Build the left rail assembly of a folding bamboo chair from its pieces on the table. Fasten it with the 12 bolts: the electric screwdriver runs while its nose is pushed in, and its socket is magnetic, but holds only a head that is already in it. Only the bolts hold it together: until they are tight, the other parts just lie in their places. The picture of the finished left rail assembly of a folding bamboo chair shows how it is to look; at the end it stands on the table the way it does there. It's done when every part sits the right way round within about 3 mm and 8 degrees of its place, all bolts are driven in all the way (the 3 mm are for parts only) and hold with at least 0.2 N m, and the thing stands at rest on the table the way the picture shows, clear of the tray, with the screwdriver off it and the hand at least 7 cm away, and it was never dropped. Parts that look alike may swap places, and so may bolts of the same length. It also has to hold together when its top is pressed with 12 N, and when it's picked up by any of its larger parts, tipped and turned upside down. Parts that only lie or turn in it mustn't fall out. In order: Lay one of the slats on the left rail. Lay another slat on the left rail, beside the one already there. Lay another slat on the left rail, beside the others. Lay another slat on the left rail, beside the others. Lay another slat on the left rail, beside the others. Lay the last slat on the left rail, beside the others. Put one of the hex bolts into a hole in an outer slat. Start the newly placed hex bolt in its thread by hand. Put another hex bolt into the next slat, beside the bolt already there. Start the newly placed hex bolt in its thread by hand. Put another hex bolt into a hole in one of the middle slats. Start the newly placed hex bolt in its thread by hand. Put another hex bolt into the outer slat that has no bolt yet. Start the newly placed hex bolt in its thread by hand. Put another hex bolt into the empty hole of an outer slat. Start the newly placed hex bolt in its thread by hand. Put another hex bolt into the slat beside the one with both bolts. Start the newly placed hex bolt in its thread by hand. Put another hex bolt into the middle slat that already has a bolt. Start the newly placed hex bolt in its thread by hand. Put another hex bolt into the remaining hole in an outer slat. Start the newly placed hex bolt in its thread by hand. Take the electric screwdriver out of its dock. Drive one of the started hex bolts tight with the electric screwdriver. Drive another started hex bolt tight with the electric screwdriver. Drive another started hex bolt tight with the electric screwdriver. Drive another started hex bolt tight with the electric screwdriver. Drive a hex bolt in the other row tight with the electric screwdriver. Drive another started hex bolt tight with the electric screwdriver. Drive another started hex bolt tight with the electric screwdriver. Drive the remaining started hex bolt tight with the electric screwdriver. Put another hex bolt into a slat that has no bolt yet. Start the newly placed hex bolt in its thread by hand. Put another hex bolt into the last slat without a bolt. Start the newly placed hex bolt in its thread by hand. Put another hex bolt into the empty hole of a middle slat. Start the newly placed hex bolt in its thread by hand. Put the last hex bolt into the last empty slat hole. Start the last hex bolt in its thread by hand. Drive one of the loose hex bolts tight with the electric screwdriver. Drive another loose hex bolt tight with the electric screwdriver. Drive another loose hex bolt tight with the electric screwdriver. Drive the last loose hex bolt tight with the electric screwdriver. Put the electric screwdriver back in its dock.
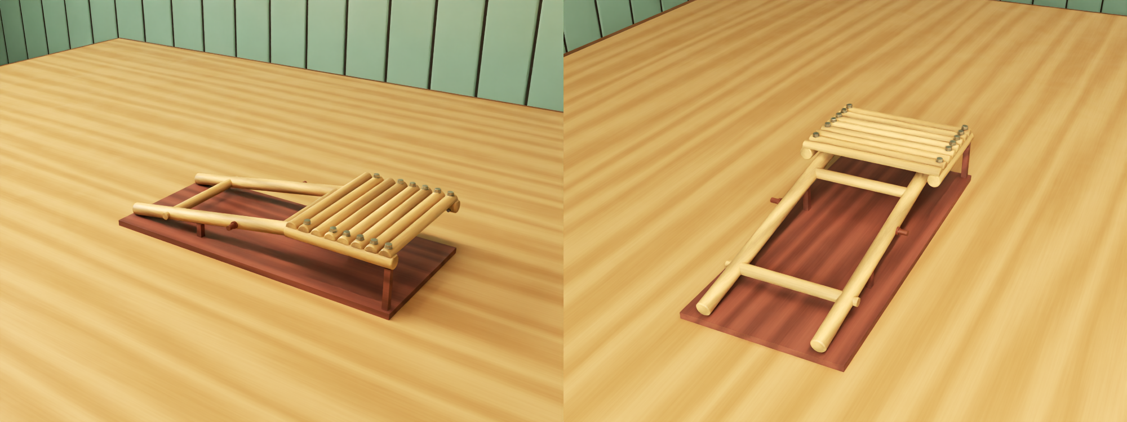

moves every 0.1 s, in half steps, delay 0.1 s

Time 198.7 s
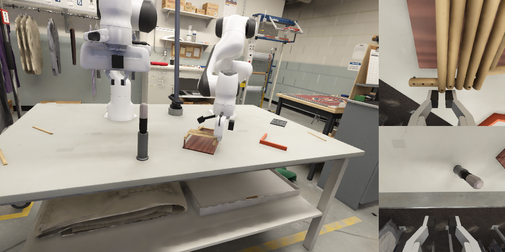C519 R446529415501600501594499535020e413438523 L543586459502600499528500596010e558462550

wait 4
L500500500500500500506
hold
hold
hold
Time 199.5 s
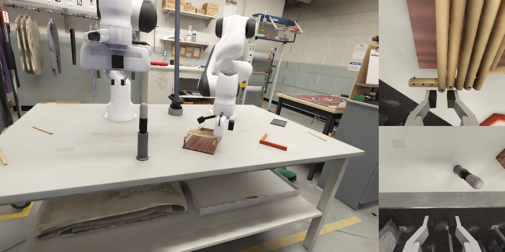C519 R446529415501600501594499535020e413438523 L543586459502600499528500596016e558462550

hold
L502500498
L504500498502502502500
L506500497
L506500497
L504500496500500502500
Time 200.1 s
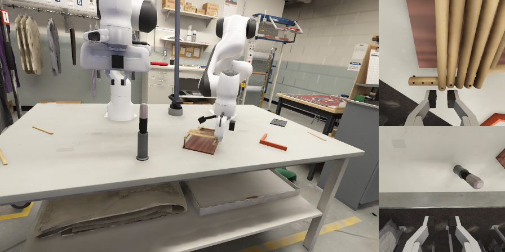C519 R446529415501600501594499535020e413438523 L544586459501600500528500596016e559462549

hold
L504500498500500502500
hold
L502500500
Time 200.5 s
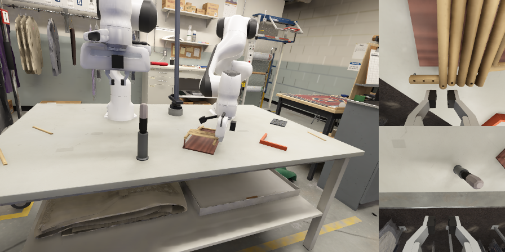C519 R446529415501600501594499535020e413438523 L544586458500600500529500596016e559462549

hold
L500500500500500500490
L500500500
hold
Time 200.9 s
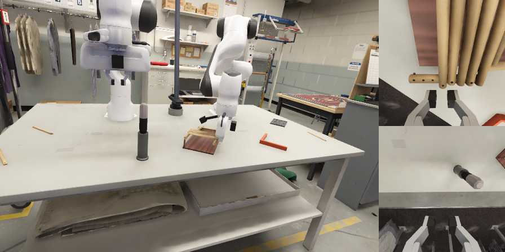C519 R446529415501600501594499535020e413438523 L544586458500600500529500596014e560462549

hold
hold
L496500502
L494500501
hold
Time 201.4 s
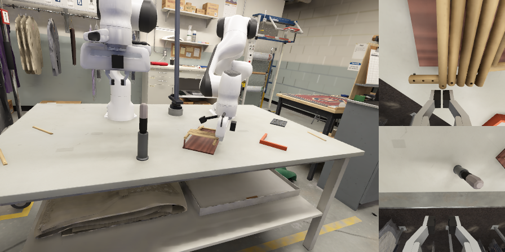C519 R446529415501600501594499535020e413438523 L544586459500600500529500596003e560462549

L498500500
L496500502
L496500504
L496500504
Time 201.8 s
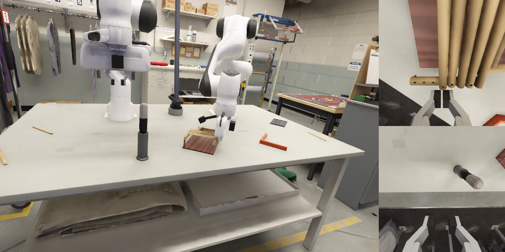C519 R446529415501600501594499535020e413438523 L543586459500600500529500596003e559462549

hold
L498500500
L498500500
hold
hold
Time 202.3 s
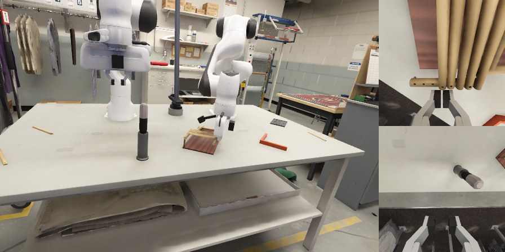C519 R446529415501600501594499535020e413438523 L543586459500600500529500596003e559462549

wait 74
R500500500500500500505
R494504499500498500500
R486508498 L502498498
R473516493500496500500 L504496498
R459524490500494500505 L506492499
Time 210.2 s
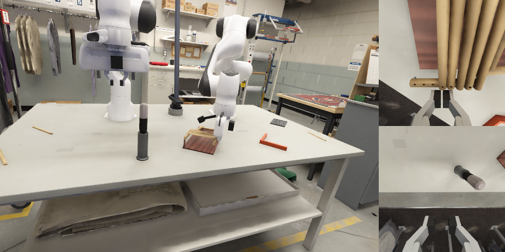C519 R444529415501600501593499535020e413438523 L543586459500600500529500596003e559462549

R441536488500492500505 L508486501
R429542488500488500500 L512478499
R419546487500488500500 L522470500
R413550485500488500500 L536468506
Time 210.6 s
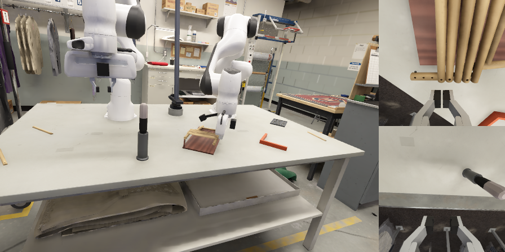C519 R435535413501600501592499540025e412439520 L544584459500600500529500596003e560460551

R411550482498486500500 L555466512
R415552483498486500503 L570470520
R415554485498486500500 L584472523
R415558485500488502494 L590476526502500500500
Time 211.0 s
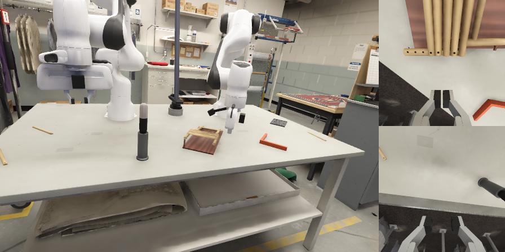C519 R415546408501600501586499551028e409441514 L555576461500600499529501596003e565455555

R413556483500488502500 L594474522
R415554483500486500500 L594474520
R415552483498486500500e468524458 L594472520
R415554483498488500500 L596472522
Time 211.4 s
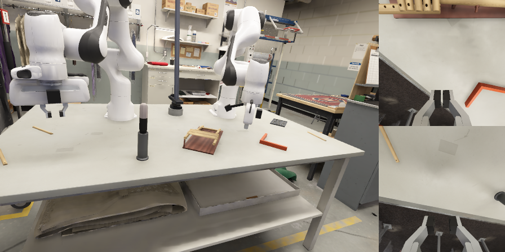C519 R398558405501600501581499559022e405445505 L574571467499600500529500596003e571450561

R415556485500488500500 L596472522
R413558489500486500500 L594476524
R413556489498488502500 L590476524
R417552487498488502500 L590476524
